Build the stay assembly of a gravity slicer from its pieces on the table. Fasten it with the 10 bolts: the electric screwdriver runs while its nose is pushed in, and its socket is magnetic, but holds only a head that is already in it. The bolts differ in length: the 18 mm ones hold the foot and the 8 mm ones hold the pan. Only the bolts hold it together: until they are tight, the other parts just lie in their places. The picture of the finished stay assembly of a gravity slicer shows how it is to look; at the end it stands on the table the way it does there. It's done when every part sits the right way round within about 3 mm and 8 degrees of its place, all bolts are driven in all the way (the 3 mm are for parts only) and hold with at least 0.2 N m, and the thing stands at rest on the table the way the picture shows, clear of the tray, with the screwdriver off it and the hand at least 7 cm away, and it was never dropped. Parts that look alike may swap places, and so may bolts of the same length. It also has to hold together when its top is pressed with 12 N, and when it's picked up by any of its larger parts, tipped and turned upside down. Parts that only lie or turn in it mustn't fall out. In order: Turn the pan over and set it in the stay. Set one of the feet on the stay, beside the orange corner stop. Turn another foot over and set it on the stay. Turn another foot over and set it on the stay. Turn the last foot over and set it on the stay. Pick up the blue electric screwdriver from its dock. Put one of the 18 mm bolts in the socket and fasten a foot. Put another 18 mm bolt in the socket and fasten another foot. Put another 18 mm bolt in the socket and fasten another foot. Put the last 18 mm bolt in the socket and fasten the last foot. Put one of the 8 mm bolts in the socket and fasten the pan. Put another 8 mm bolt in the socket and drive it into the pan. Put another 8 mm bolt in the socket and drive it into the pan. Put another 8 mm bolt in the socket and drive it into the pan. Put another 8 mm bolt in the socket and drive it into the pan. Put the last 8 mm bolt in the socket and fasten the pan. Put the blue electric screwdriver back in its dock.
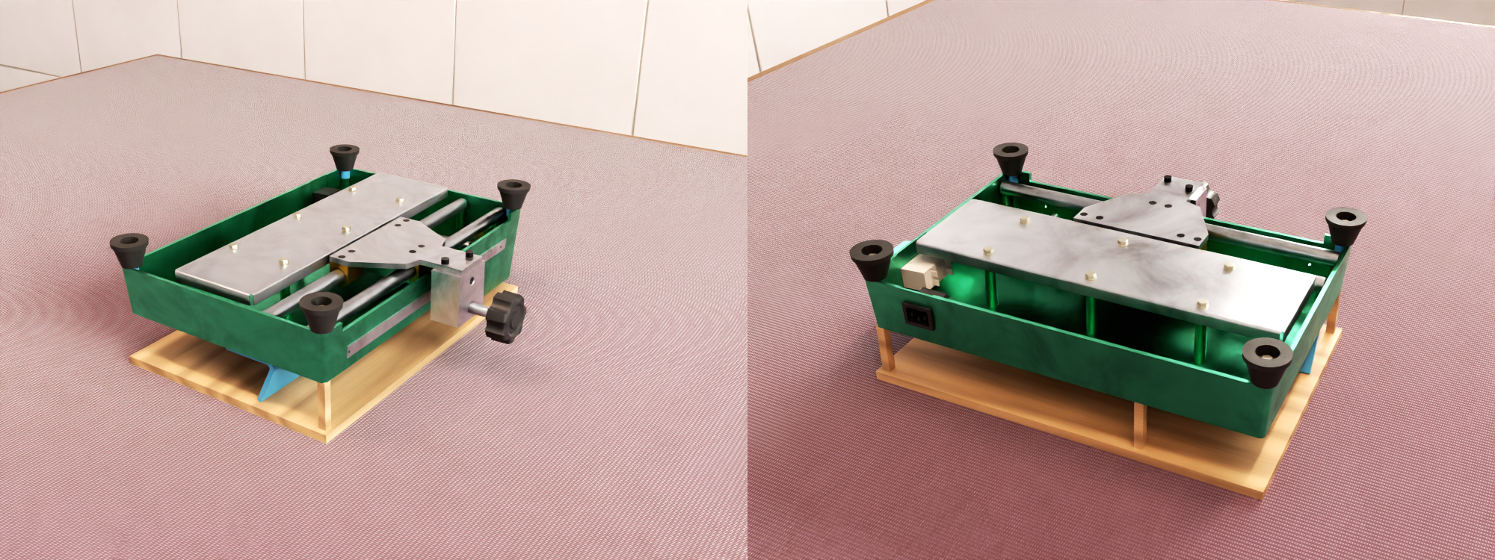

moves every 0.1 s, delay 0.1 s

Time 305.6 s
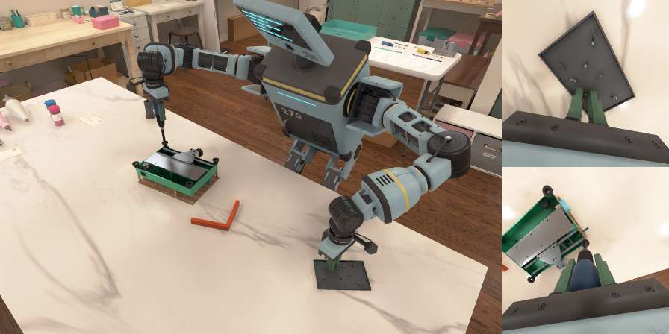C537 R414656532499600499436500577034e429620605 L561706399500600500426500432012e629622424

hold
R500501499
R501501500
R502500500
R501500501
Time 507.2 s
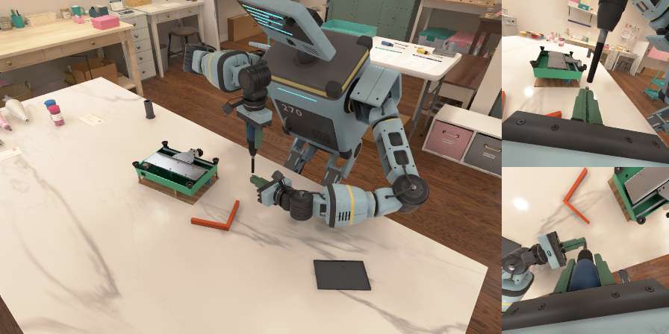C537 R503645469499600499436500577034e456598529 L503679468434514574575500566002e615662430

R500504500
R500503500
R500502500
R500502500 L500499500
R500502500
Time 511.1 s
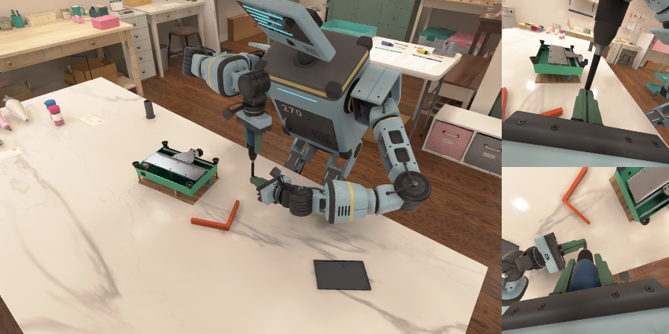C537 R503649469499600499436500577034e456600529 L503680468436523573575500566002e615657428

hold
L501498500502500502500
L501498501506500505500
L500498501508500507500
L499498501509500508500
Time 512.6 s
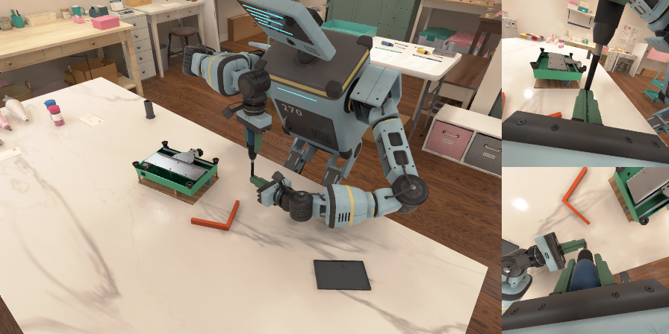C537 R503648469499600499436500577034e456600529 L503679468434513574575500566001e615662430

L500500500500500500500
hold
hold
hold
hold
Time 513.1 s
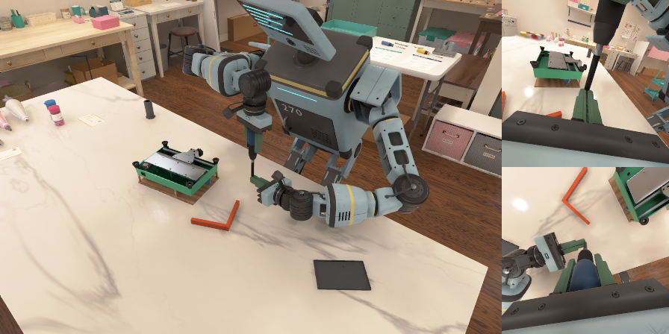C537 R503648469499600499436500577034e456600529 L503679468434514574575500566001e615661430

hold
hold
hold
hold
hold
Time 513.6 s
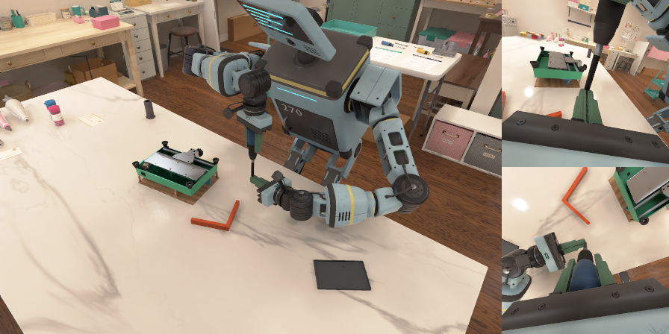C537 R503648469499600499436500577034e456600529 L503679468434514574575500566001e615661430

hold
hold
hold
hold
hold
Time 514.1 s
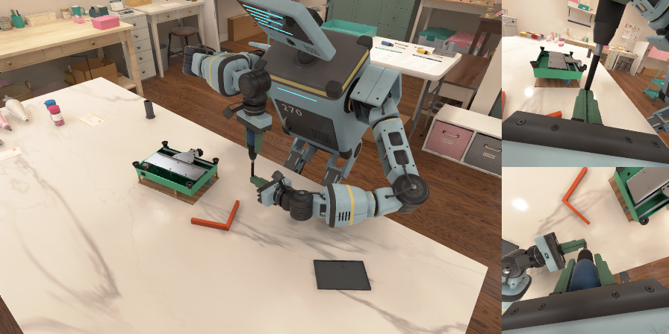C537 R503648469499600499436500577034e456600529 L503679468434514574575500566001e615661430

hold
hold
hold
hold
hold
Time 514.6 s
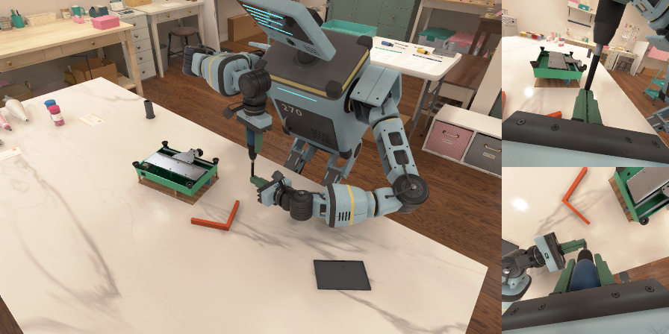C537 R503648469499600499436500577034e456600529 L503679468434514574575500566001e615661430

hold
hold
hold
hold
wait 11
L500501500500500500514
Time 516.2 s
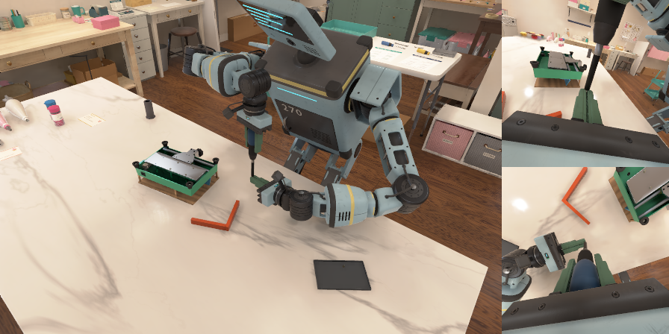C537 R503648469499600499436500577034e456600529 L503679468434514574575500566001e615661430

hold
hold
hold
L500499500
R498495501 L503499496
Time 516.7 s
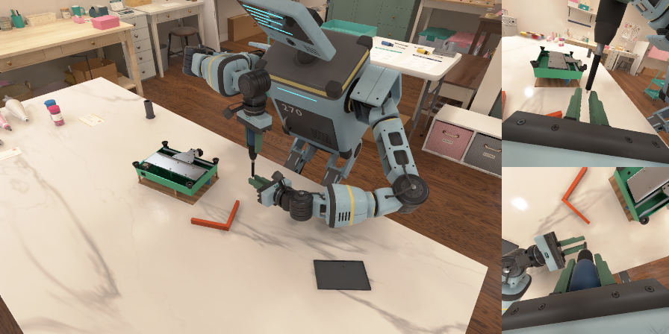C537 R503648469499600499436500577034e456600529 L503679468434514574575500566015e615662430

R496490502 L507498492500500499500
R486487504 L515499484500499496500
R475487508 L523499476500498492503
R463491512 L529500471500496484500e524472492
R455497515e476502528 L532502470501495476494
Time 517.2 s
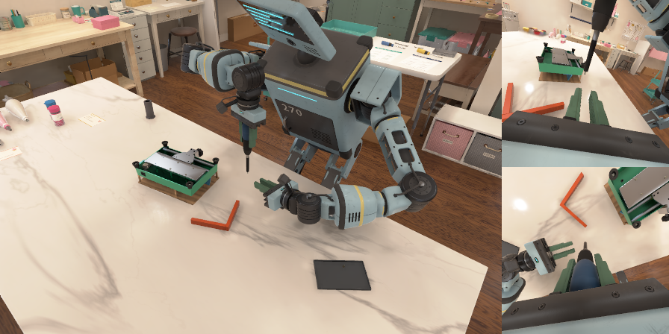C537 R497644471499600499436500577034e453598533 L509679461434518573574495568018e621658429

R450500516 L533502469501493472500
R450500515 L533502470500492471500
R450502516 L533504472500490472500
R450501517 L532504472499489473500
R451500518e485504530 L532504472499487473500
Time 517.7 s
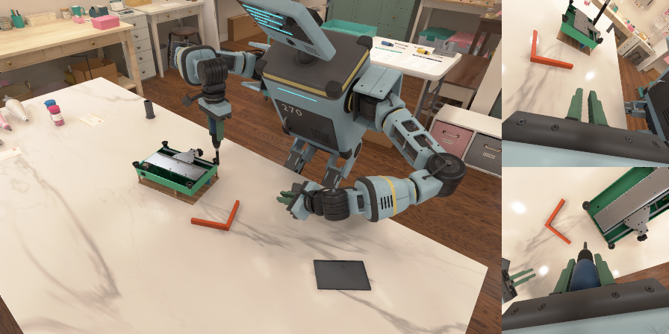C537 R470644479499600499436500577034e440602549 L527680445441549564552463577012e633640427

R452500518 L530503473498486473500
R452499516 L531503472497485475500e510482502
R451499515 L533503471496483476500
R450501516 L533505471496482476500
R448501516e494503519 L531506470495481477500
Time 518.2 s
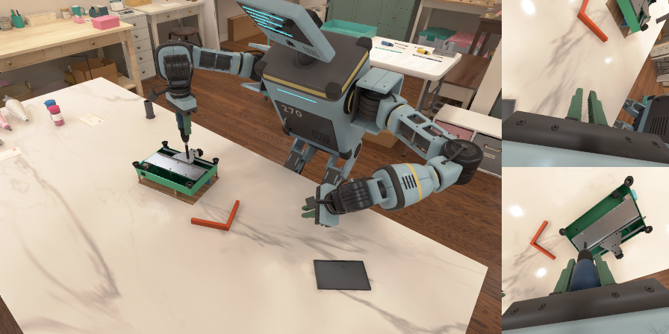C537 R443644488499600499436500577034e433605564 L544681429456577546506451587012e640630428

R449501516 L529505471494480478500
R451500517 L529505472493480479500
R458506515 L528504472492480481500
R467512512 L528505472491479482500
R480514507 L525515475490478483500
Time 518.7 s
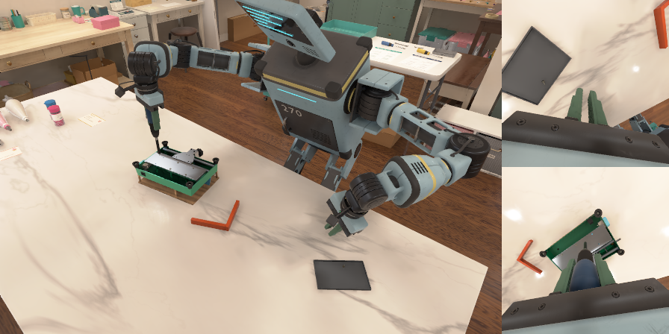C537 R416646498499600499436500577034e431608572 L561684413478595523456469584012e643626430

R491511503 L521527479489478484500
R497506501 L516534484490482488500
L511535488492486491500e493504497
L506526494496492495500
L501515498
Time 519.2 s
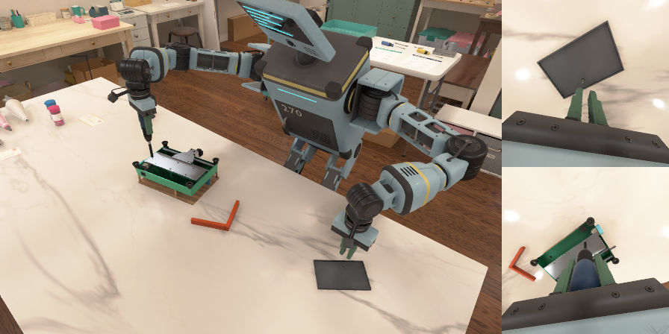C537 R410651500499600499436500577034e430610574 L571698402499600501424498565012e642628429

R501500500 L500508501
hold
hold
hold
hold
L500500500
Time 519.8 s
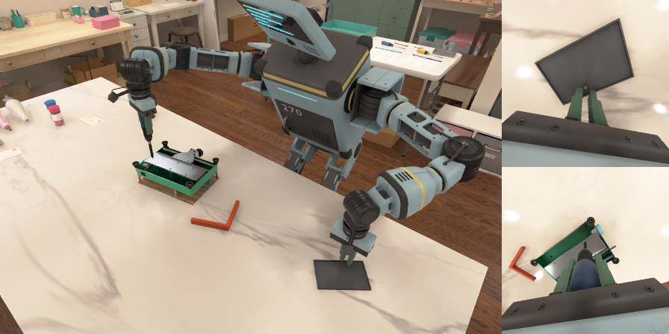C537 R410651500499600499436500577034e430610574 L571703402500600501423500563012e641629429

hold
hold
hold
hold
hold
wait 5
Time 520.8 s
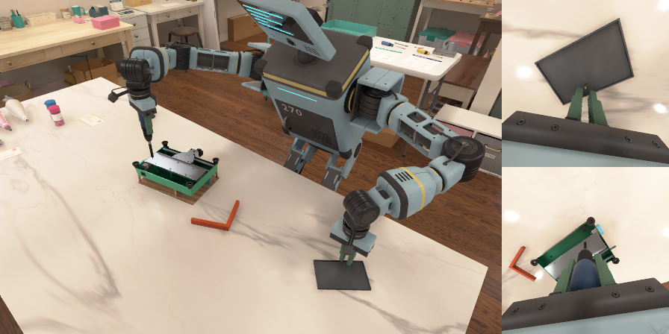C537 R410651500499600499436500577034e430610574 L571703402500600501423500563012e641629429

hold
hold
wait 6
R500500500
R501502500 L499501499499499500500
R502505501 L498502497499498500500
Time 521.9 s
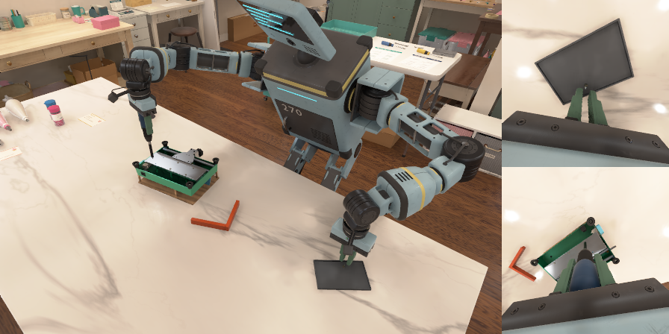C537 R410651500499600499436500577034e430610574 L571703402500600500422500563012e641629429

R503509502 L497503495500497500500
R503511502 L497505495500497500500
R502510501 L498507496500498500500
R501507500 L499506498
R500505499 L499505499
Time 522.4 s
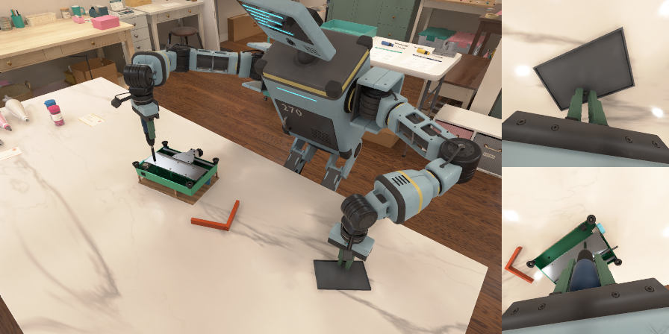C537 R412656500499600499436500577034e429612575 L570705400500600500420500560012e639630428

R500503499 L499503500
R500502500
R500502500499500500500 L500501500
hold
R500501499
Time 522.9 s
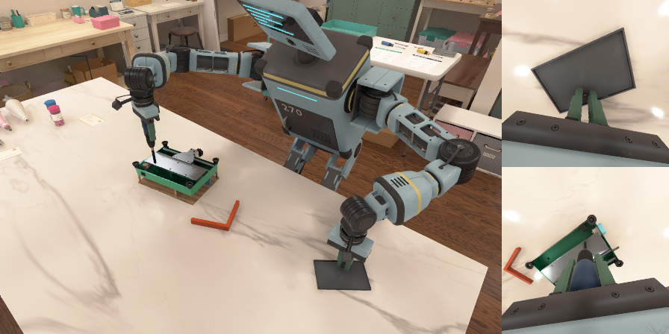C537 R412658500499600499436500577034e429613575 L569706400500600500420500560012e638630427

hold
hold
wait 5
L500501500500499500494
hold
L501501500500500500500
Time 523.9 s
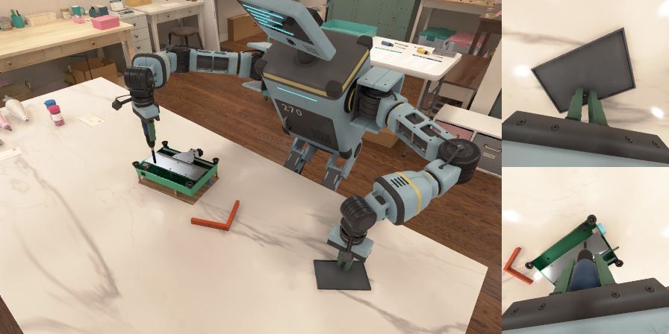C537 R412658500499600499436500577034e429613575 L569706400500600500419500559008e638630427

hold
hold
L500500500500500500497
L500499498
L501499494
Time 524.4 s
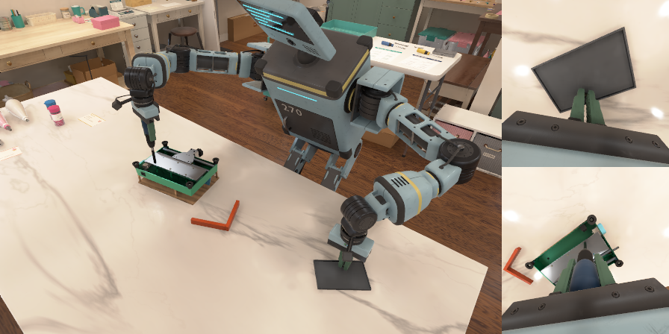C537 R412658500499600499436500577034e429613575 L570706400500600500419500559006e638630428

L502499491
L501500494
L500502497
hold
hold
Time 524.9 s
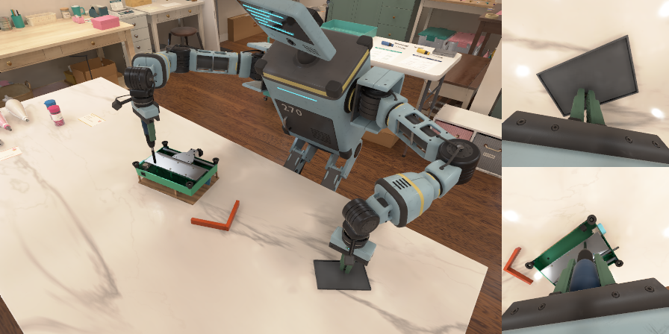C537 R412658500499600499436500577034e429613575 L570706397500600500419500559006e638630427

hold
hold
hold
L500501500500500500506
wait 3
L500500500
L500498500
L500496500
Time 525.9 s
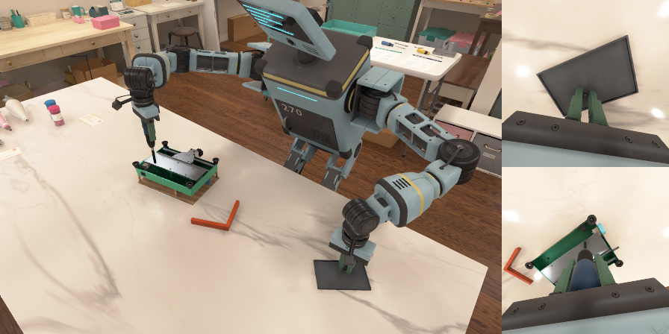C537 R412658500499600499436500577034e429613575 L570706397500600500419500559012e638630427

L501491501
L502488503
L504492505
L504498506
L503500504
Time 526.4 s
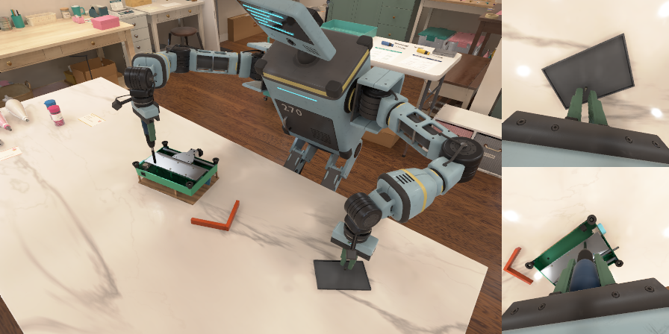C537 R412658500499600499436500577034e429613575 L571702398500600499420500559012e640629428

hold
hold
L500501500500500500496
hold
hold
hold
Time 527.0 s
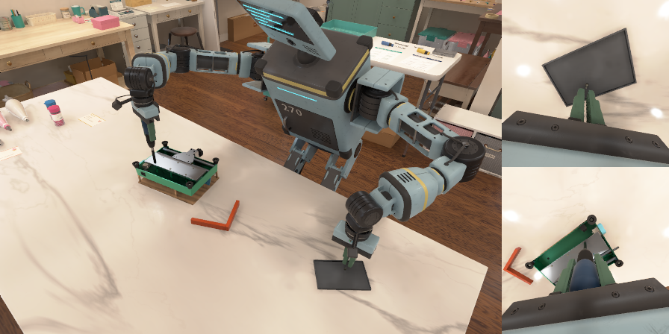C537 R412658500499600499436500577034e429613575 L572702399500600499419500559006e641629429

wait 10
L500501500
L500502500500501500500
L500505500
L500506500500502500500
L500506500
L500505499
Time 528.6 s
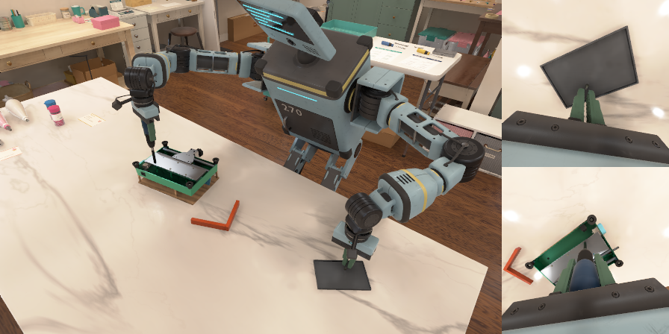C537 R412658500499600499436500577034e429613575 L572704400500600499421500561006e641630429

L501504500
L501504500
hold
L500502499
hold
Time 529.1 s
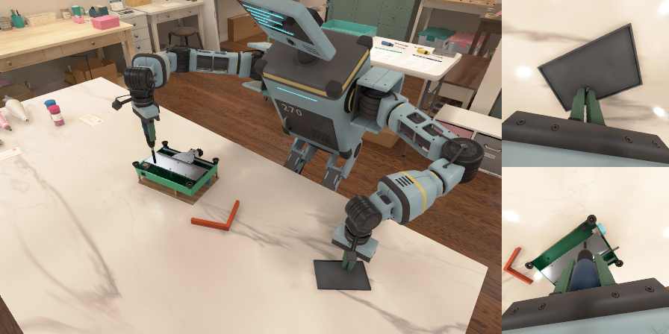C537 R412658500499600499436500577034e429613575 L572706399500600499421500561006e641630429

hold
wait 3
L500500500500500500494
hold
hold
hold
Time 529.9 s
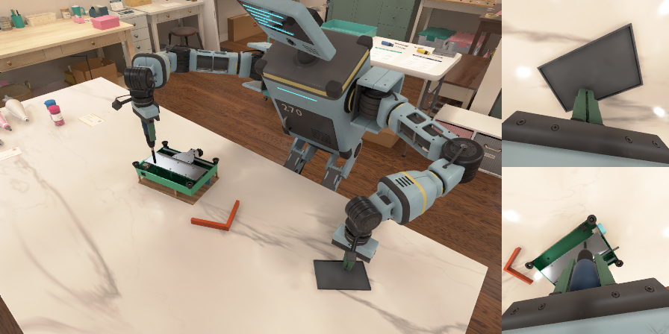C537 R412658500499600499436500577034e429613575 L572706399500600499421500561002e641630429

hold
R500502499
hold
R501503499
hold
R500504500
R500504500
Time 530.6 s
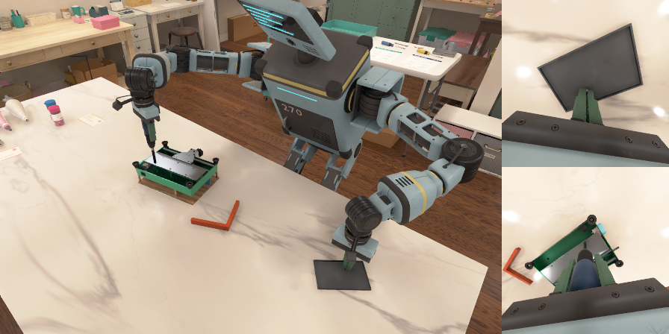C537 R412658500498600499436500577034e429613575 L572706399500600499421500561002e641630429

hold
R500504499
hold
hold
hold
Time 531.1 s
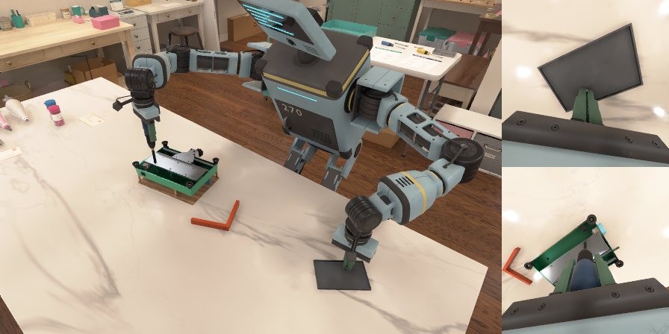C537 R412659500498600499436500577034e429614575 L572706399500600499421500561002e641630429

R499504499
hold
R500504499
R500504499
hold
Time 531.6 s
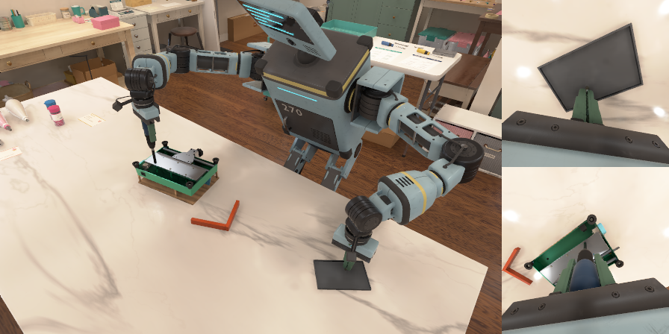C537 R412659500499600499436500577034e429614575 L572706399500600499421500561002e641630429

hold
hold
hold
hold
hold
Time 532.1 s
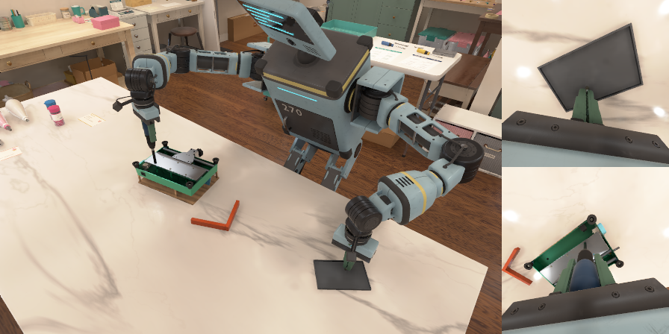C537 R412659500498600499436500577034e429614575 L572706399500600499421500561002e641630429

hold
hold
hold
R500504500
hold
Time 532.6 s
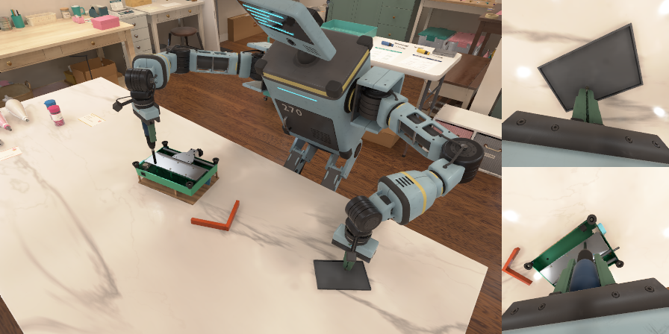C537 R412659500498600499436500577034e429614575 L572706399500600499421500561002e641630429

R499504500
hold
hold
hold
R500504499
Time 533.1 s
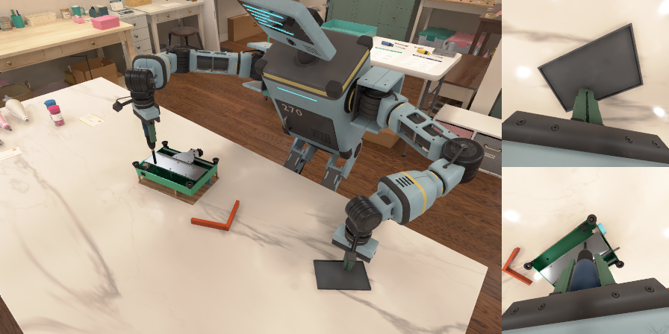C537 R412659500499600499436500577034e429614575 L572706399500600499421500561002e641630429

hold
hold
hold
hold
hold
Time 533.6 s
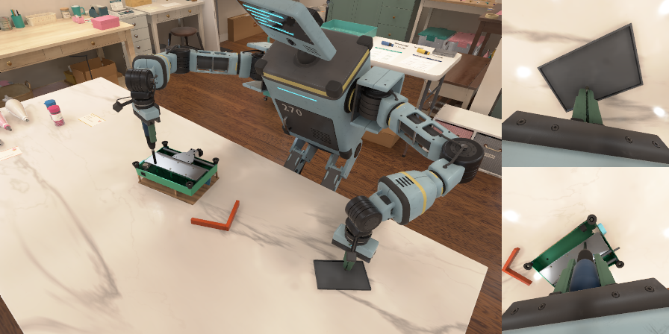C537 R412660500498600499436500577034e429614575 L572706399500600499421500561002e641630429

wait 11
R499500499 L499497500
R499495500 L500492500
R500484500 L500481501501502501500
R502470500 L500469501503504502500
R509460497 L494468506506510506500
R518461493 L485478515510518512500
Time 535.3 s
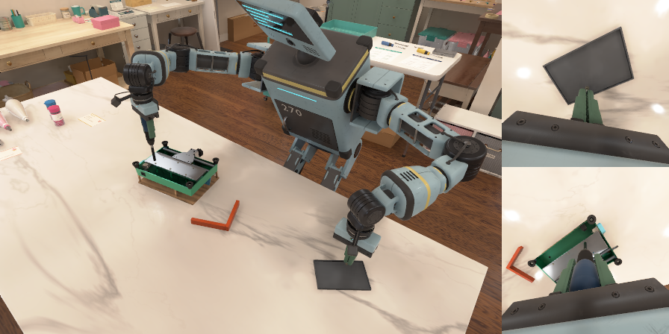C537 R412653500499600498436501577034e429611575 L572698400498600501423498564002e643628429

R529473488e506483489 L476487523511523515500e501497500
R540488485 L472492528511524517500
R547497484 L470494530510523519500
R549498484 L470494530509522520500
R549499483 L469495531508521521500
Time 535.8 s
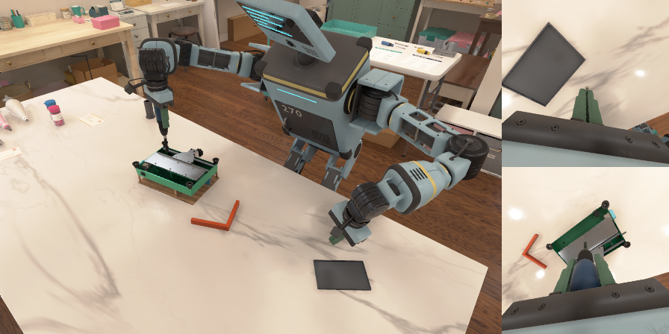C537 R429641494498600498436500577034e432605569 L560690412476594525459467585002e643628429

R548499482 L468494532507521522500
R548498482e510492477 L468493532505520523500
R549497482 L469493531504519524500e492508498
R550497482 L468493531504518526500
R550499482 L466492530503516527500
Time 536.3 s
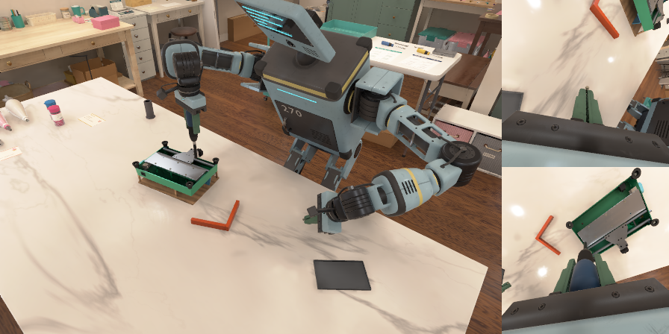C537 R456641484499600499436500577034e436601557 L543686429455575549511450586002e639633428

R549502483 L467494530502514527500
R549498481 L466493531501514528500
R549497482 L466493531501513528500e482522497
R549498484 L466493531500511529500
R545498486e524492475 L466493531500509530500
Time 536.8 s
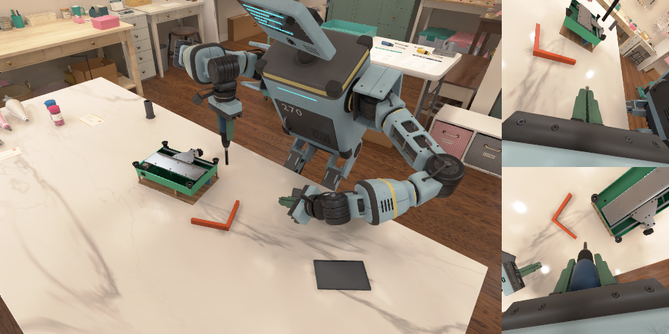C537 R484641474499600499436500577034e447598540 L524682447440544567557466574002e631643427

R540496488 L465493532499507530500
R530497492 L468495531499505524500
R519498495 L472497530500503516500
R510498497 L479498523500501508500
L486500516
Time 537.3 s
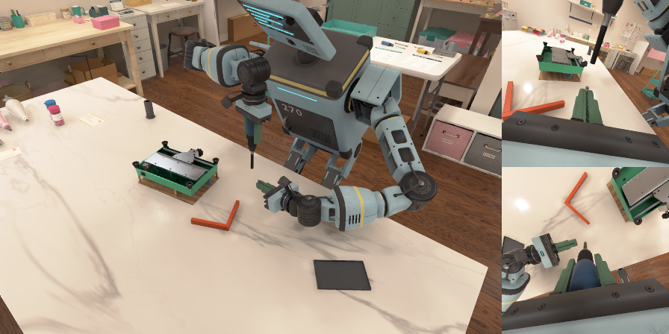C537 R503640468499600498436500577034e457595530 L506679463435515574575498566002e618659429

L493500509
L498500504500500500500
hold
hold
hold
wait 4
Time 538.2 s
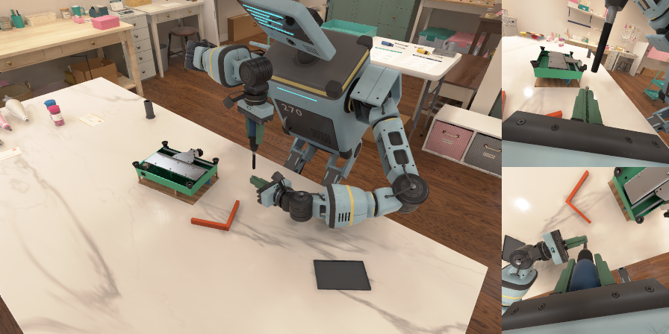C537 R504640468499600498436501577034e458595529 L503679468434513574575500566002e615661430

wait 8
R500500501
R499502501
R498505501
R499509501
R499511501
R499511501
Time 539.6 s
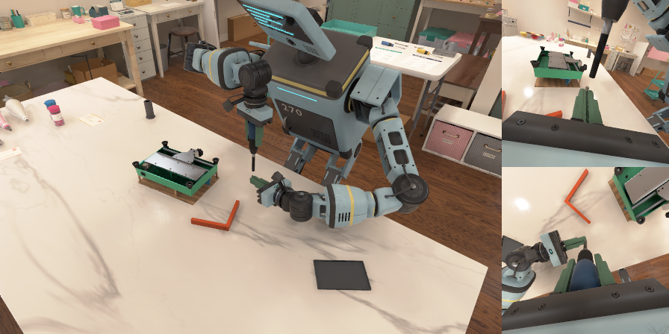C537 R503643468499600498436501577034e457597529 L503679468434513574575500566002e615661430

R499508501
R499505501 L500499500
R500503500
R500503500
R500502500
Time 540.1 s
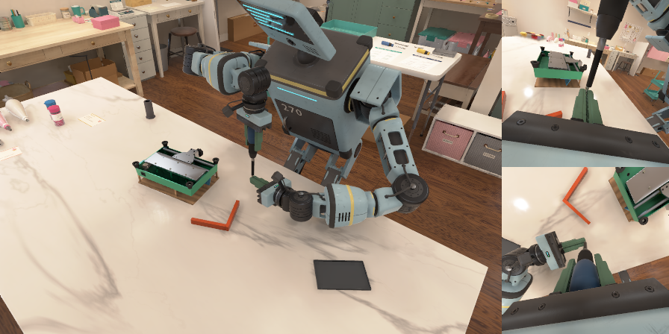C537 R503647468499600498436501577034e456599529 L503679468434513574575500566002e615661430

R500502500
R500503500
R500503500
R500503500
R500504500
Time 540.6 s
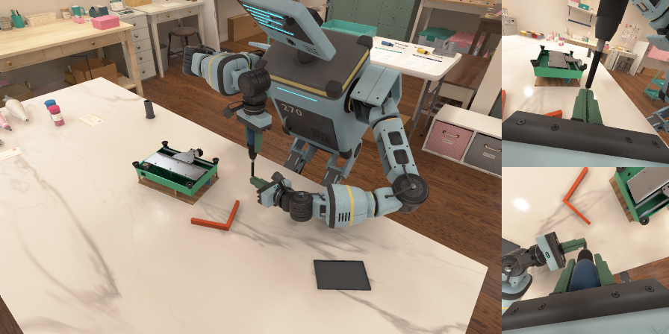C537 R503648468499600498436501577034e456600529 L503680468435514574575500566002e615661430

hold
R501504500
R501504500
R500504500
R500505500
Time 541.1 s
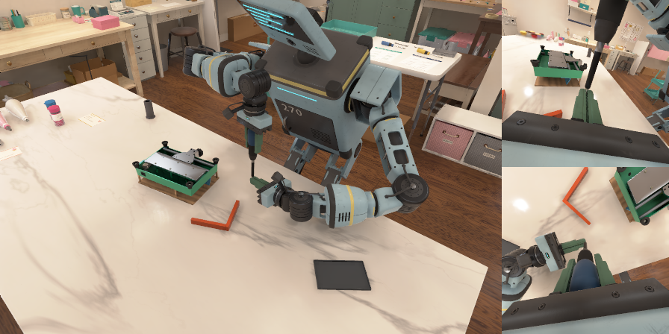C537 R503648468499600498436501577034e456600529 L503680468435514574575500566002e615661430

R499505501 L500498501
hold
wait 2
R499502500
R499501500
R500500501
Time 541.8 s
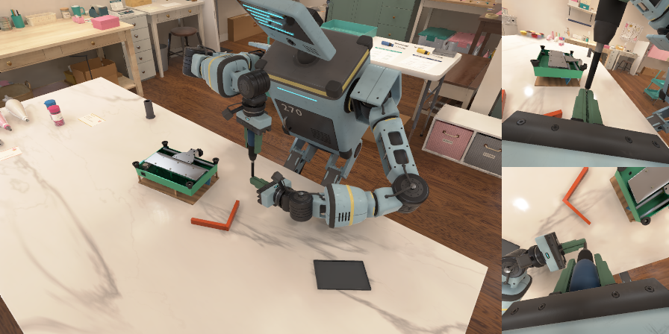C537 R503649468500600498436501577034e455600529 L503680468434514574575500566002e615661430

R500500501
hold
hold
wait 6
R499501501 L500499500501500501500
R499499501 L499499500502500503500
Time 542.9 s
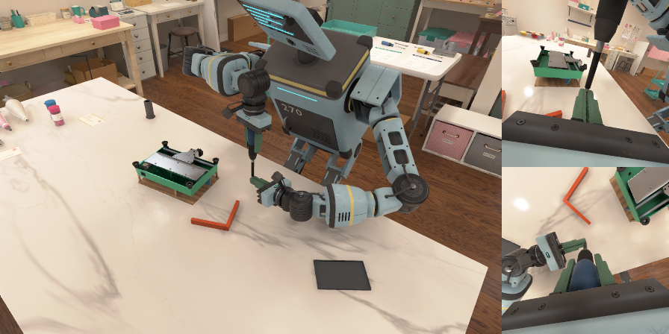C537 R503648468499600498436501577034e455600529 L503680468434514574575500566002e615661430

R499499501 L499500499
R500501501 L500501499500500500500
R500503501 L500501499497500497500
R500505501 L500500499496500496500
R500505502 L500498499495500496500
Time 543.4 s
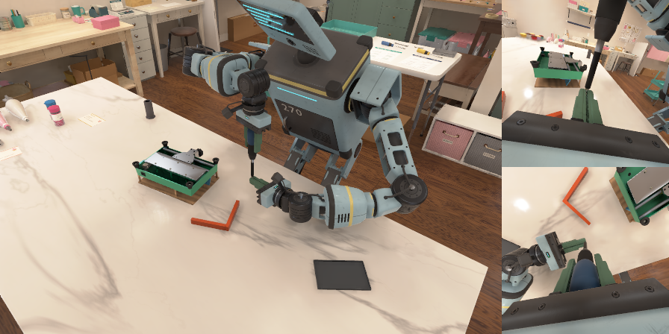C537 R502648468499600498436501577034e455600530 L502680468435514574575500566002e614661430

R500505502 L501497499495499496500
L501497499495499496500e500485492
Re502499499 L500497499496500496500
hold
L500496500501500501500
